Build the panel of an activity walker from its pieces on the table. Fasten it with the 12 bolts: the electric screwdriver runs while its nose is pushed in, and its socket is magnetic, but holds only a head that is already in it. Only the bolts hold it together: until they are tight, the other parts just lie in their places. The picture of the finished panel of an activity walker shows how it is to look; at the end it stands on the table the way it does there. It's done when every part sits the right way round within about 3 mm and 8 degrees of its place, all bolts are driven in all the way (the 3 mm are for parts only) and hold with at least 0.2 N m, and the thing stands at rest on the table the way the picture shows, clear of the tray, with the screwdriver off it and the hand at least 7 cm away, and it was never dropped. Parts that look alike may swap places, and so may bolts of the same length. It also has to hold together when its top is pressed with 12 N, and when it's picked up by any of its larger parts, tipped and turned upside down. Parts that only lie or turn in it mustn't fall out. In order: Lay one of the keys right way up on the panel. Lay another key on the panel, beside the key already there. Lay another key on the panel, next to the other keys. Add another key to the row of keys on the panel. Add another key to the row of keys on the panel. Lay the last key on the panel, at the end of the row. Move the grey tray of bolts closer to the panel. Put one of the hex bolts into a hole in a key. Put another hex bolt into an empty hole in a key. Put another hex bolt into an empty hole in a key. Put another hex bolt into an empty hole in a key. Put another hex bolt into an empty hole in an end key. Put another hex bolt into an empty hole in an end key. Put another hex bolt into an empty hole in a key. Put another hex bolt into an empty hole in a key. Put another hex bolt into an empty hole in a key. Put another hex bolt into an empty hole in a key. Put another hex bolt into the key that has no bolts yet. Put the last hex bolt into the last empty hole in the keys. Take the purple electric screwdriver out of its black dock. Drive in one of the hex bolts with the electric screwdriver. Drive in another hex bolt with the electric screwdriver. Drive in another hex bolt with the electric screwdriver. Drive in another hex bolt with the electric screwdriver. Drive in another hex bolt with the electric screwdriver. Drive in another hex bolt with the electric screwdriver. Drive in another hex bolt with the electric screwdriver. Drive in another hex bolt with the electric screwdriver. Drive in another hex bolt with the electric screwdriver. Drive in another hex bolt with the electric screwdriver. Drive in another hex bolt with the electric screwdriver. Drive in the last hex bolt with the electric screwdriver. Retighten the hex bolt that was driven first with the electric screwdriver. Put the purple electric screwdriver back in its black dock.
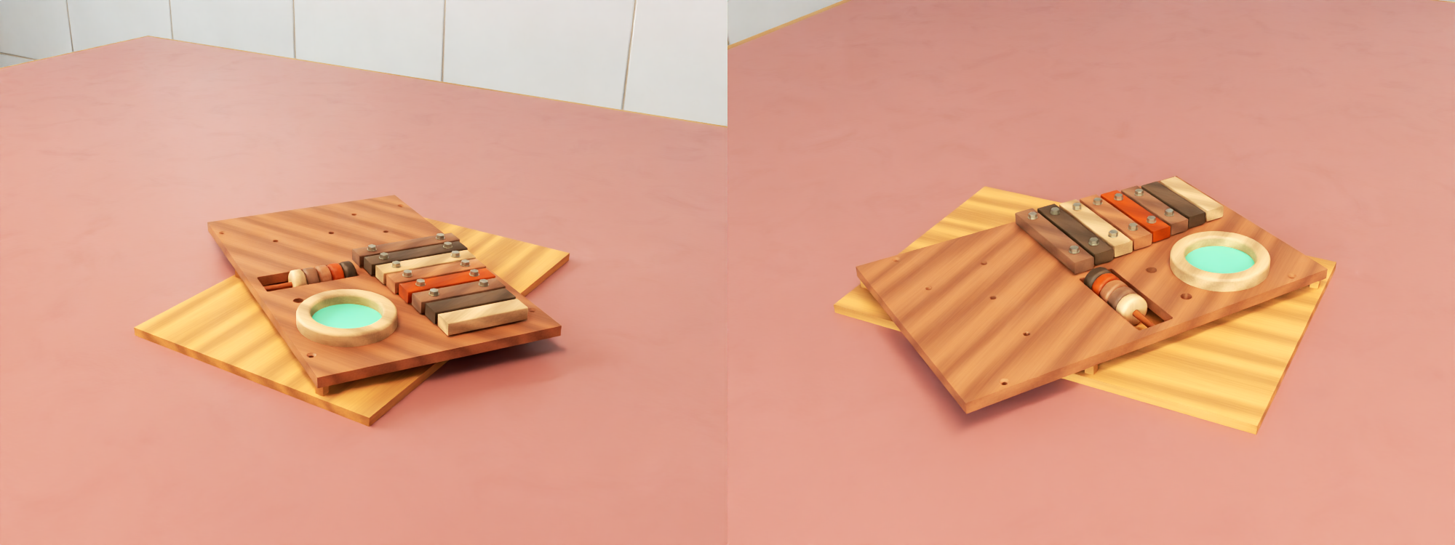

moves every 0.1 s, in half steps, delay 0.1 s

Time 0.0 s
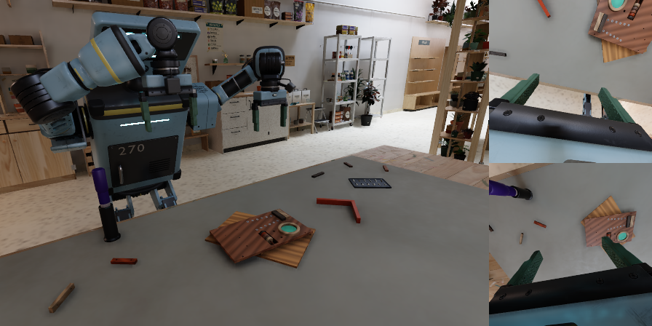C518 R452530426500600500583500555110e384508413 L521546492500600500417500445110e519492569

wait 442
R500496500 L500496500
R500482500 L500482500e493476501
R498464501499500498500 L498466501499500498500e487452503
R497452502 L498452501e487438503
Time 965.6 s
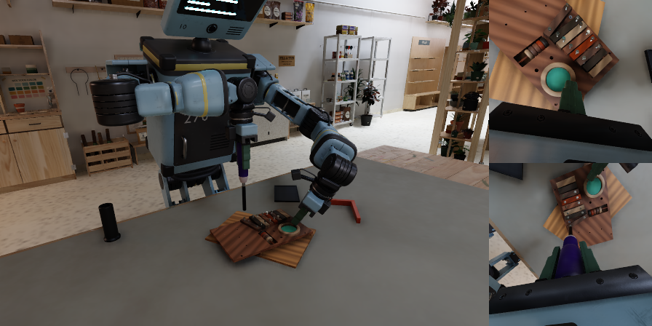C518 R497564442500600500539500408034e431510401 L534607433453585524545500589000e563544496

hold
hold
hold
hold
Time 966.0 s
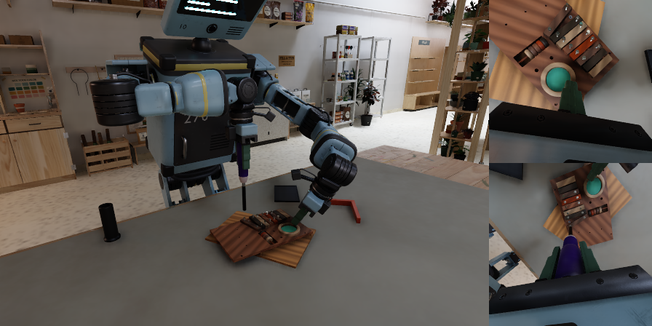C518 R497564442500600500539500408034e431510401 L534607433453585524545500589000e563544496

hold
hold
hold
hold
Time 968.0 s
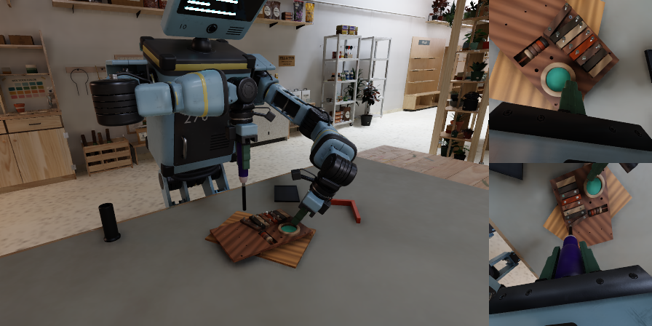C518 R497564442500600500539500408034e431510401 L534607433453585524545500589000e563544496

hold
hold
hold
hold
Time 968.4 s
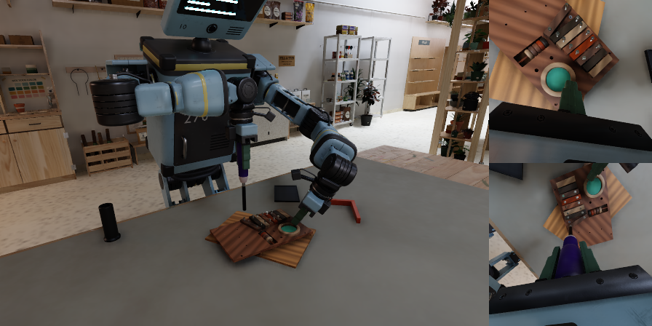C518 R497564442500600500539500408034e431510401 L534607433453585524545500589000e563544496

hold
hold
hold
hold
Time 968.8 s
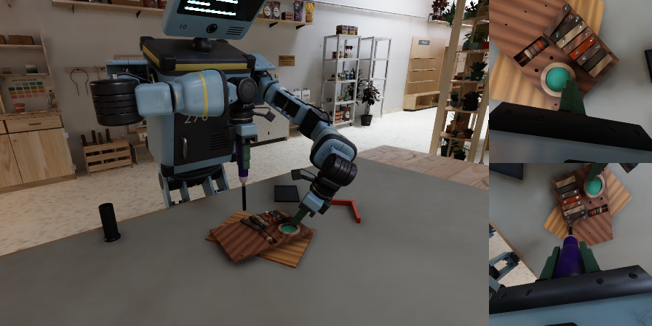C518 R497564442500600500539500408034e431510401 L534607433453585524545500589000e563544496

hold
hold
hold
hold
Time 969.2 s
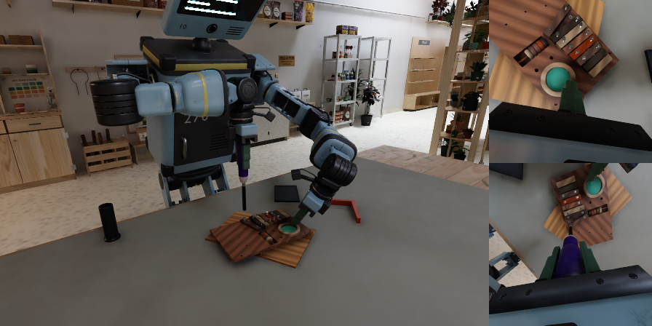C518 R497564442500600500539500408034e431510401 L534607433453585524545500589000e563544496

hold
hold
hold
hold
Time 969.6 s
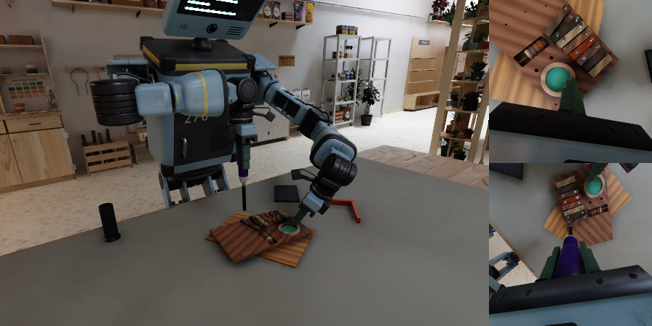C518 R497564442500600500539500408034e431510401 L534607433453585524545500589000e563544496

hold
hold
hold
hold
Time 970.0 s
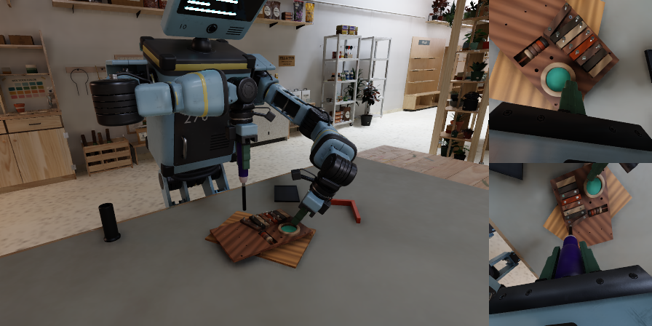C518 R497564442500600500539500408034e431510401 L534607433453585524545500589000e563544496

hold
hold
hold
hold
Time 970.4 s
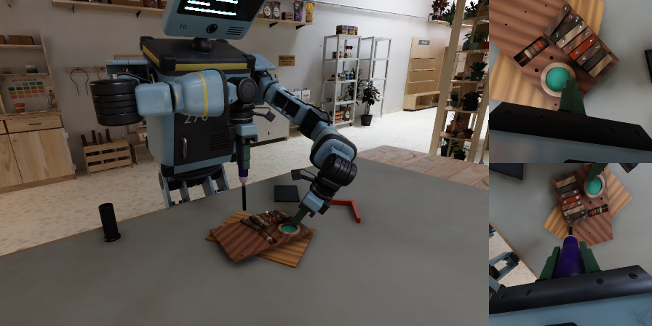C518 R497564442500600500539500408034e431510401 L534607433453585524545500589000e563544496

hold
hold
hold
hold
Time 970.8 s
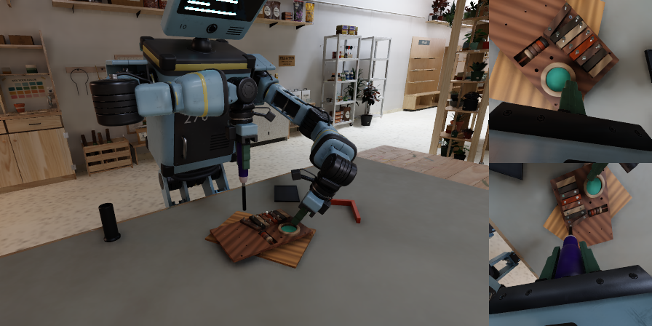C518 R497564442500600500539500408034e431510401 L534607433453585524545500589000e563544496

hold
hold
hold
hold
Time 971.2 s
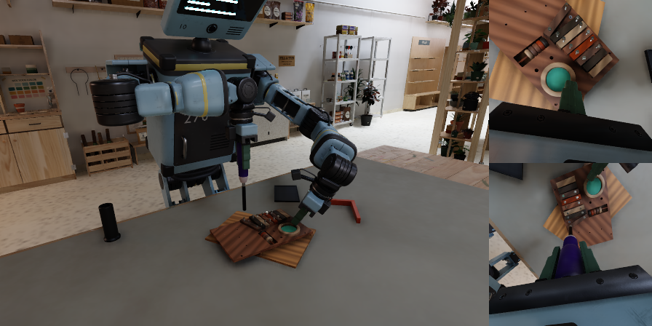C518 R497564442500600500539500408034e431510401 L534607433453585524545500589000e563544496

hold
hold
hold
hold
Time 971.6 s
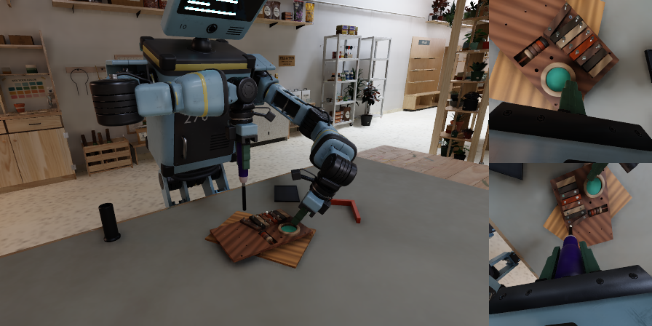C518 R497564442500600500539500408034e431510401 L534607433453585524545500589000e563544496

hold
hold
hold
hold
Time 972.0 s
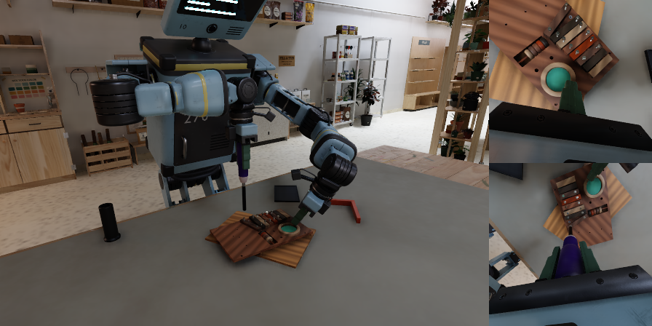C518 R497564442500600500539500408034e431510401 L534607433453585524545500589000e563544496

hold
hold
hold
hold
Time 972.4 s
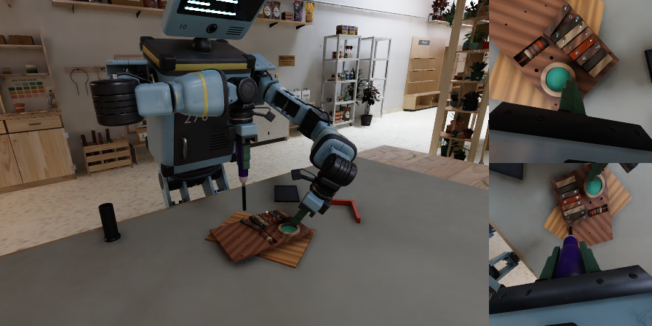C518 R497564442500600500539500408034e431510401 L534607433453585524545500589000e563544496

hold
hold
hold
hold
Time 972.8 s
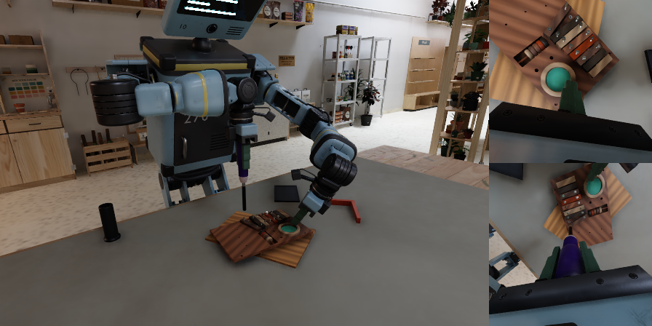C518 R497564442500600500539500408034e431510401 L534607433453585524545500589000e563544496

hold
hold
hold
hold
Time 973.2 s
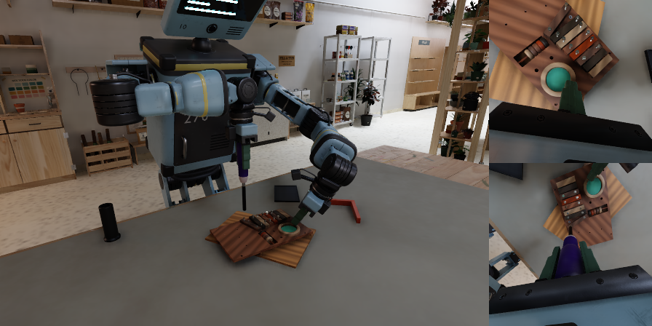C518 R497564442500600500539500408034e431510401 L534607433453585524545500589000e563544496

hold
hold
hold
hold
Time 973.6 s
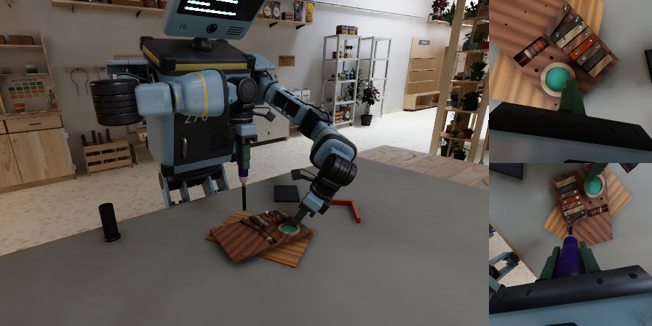C518 R497564442500600500539500408034e431510401 L534607433453585524545500589000e563544496

hold
hold
hold
hold
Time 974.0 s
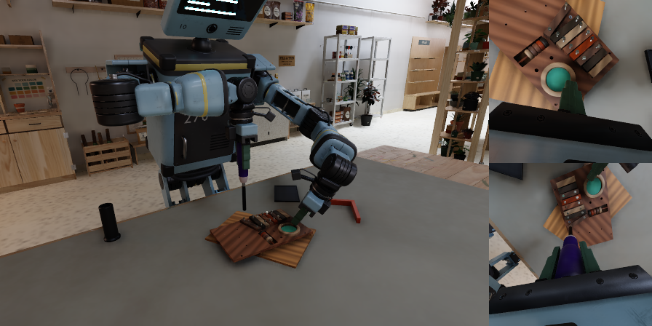C518 R497564442500600500539500408034e431510401 L534607433453585524545500589000e563544496

hold
hold
hold
hold
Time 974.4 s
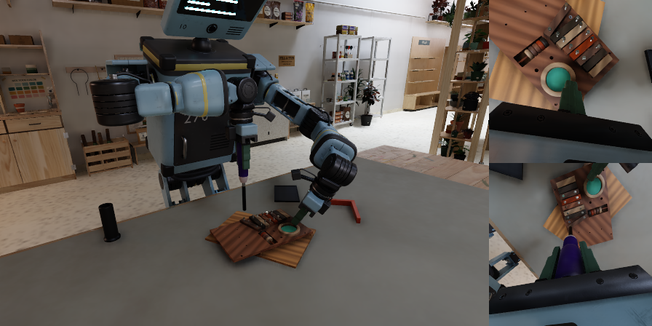C518 R497564442500600500539500408034e431510401 L534607433453585524545500589000e563544496

hold
hold
hold
hold
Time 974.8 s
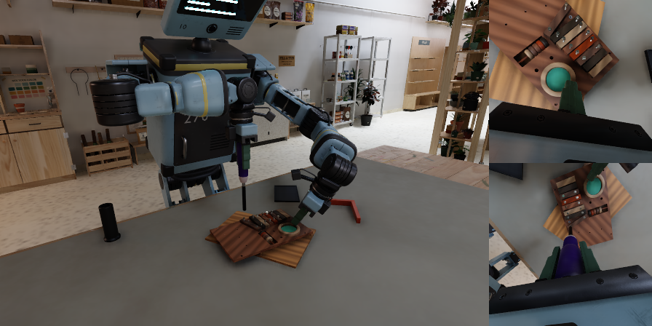C518 R497564442500600500539500408034e431510401 L534607433453585524545500589000e563544496

hold
hold
hold
hold
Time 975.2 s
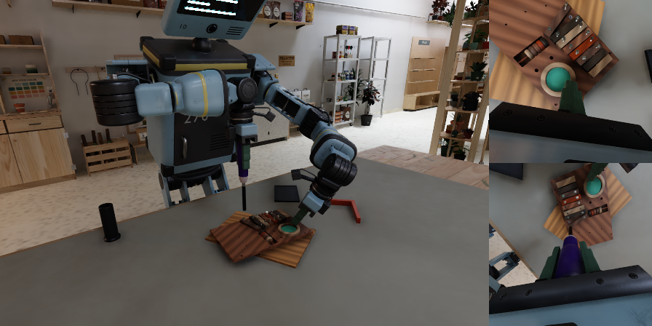C518 R497564442500600500539500408034e431510401 L534607433453585524545500589000e563544496

hold
hold
hold
hold
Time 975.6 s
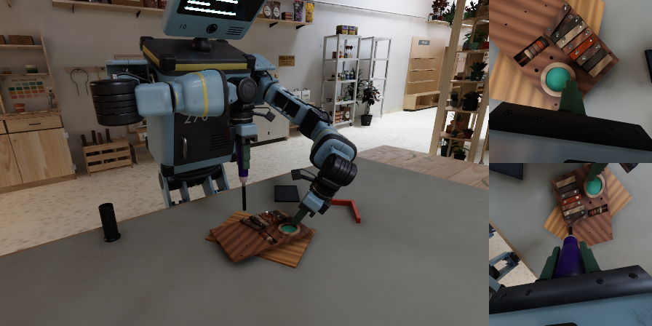C518 R497564442500600500539500408034e431510401 L534607433453585524545500589000e563544496

hold
hold
hold
hold
